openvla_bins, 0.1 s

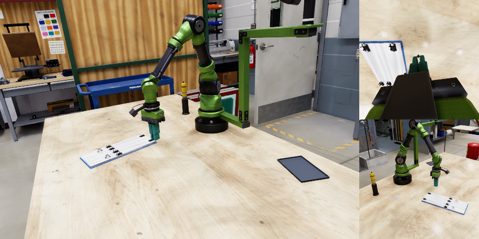R -106 74 1063, 7 94 33, 76 16 -63, 6. Camera 473, -8 -94 -33

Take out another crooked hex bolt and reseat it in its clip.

122 127 135 132 137 129 0
